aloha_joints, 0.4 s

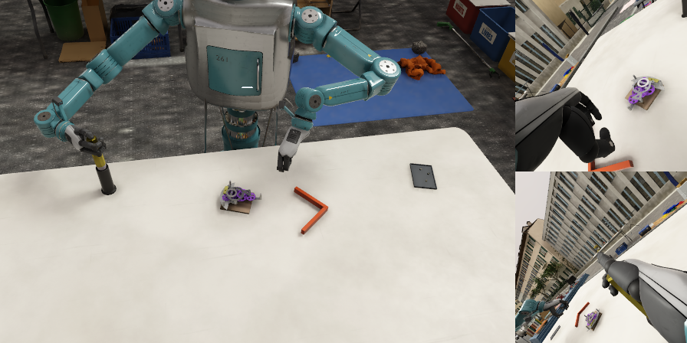R joints 55 42 -31 43 141 -87 -7, 556 -301 971, -34 94 0, 94 34 -1, 0, tips 64 96 79, 23 64 96, 4 59 90. L joints 72 63 -70 122 50 -65 47, 500 237 897, -1 0 -100, -96 27 1, 9, tips 18 -29 107, 18 -64 108, 7 -43 74. Torso joints 260. Base. Camera 1466 272 1876, -68 -9 -72, -17 99 4
[1.252, 1.095, -1.230, 2.127, 0.881, -1.130, 0.820, 0.10, 0.018, -0.029, 0.107, 0.018, -0.064, 0.108, 0.007, -0.043, 0.074, 0.958, 0.738, -0.541, 0.747, 2.470, -1.511, -0.128, 0.00, 0.064, 0.096, 0.079, 0.023, 0.064, 0.096, 0.004, 0.059, 0.090, 0.260, 0.000, 0.000, 0.000]

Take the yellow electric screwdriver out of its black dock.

[1.252, 1.095, -1.230, 2.127, 0.881, -1.129, 0.820, 0.10, 0.018, -0.029, 0.107, 0.017, -0.064, 0.108, 0.007, -0.043, 0.074, 0.957, 0.733, -0.542, 0.753, 2.467, -1.502, -0.126, 0.00, 0.061, 0.098, 0.079, 0.023, 0.061, 0.092, 0.005, 0.054, 0.084, 0.260, 0.000, 0.000, 0.000]
